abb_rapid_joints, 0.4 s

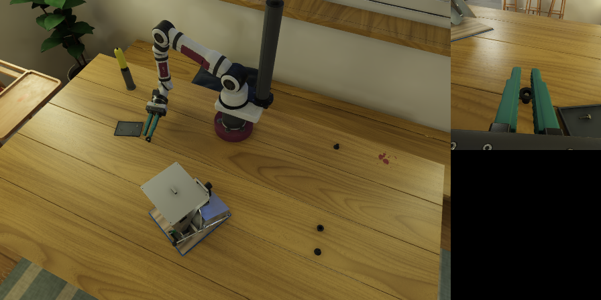R joints 93 66 109 47 93 -24, 215 -295 53, 96 18 -22, 18 -98 1, 13. Camera 768 315 1054, -51 -23 -83, -41 91 -1
MoveAbsJ [93.3,66.2,109.4,46.9,93.3,-24.1], vmax, fine, tool0;
g_MoveTo 13.3;

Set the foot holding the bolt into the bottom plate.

MoveAbsJ [88.4,57.1,113.1,46.2,81.2,-9.6], vmax, fine, tool0;
g_MoveTo 39.5;
